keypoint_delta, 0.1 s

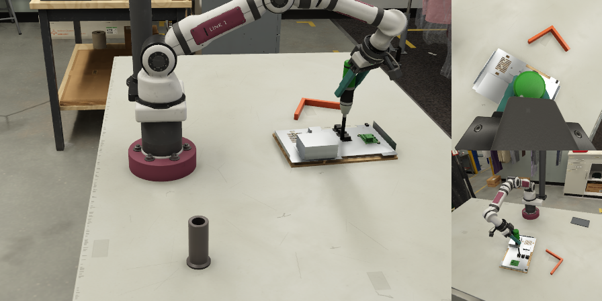R 324 580 1453, -29 86 42, 82 0 57, 33. Camera 1496, 1 47 89, 100 -2 0

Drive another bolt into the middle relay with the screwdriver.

R499503500509500504494500493
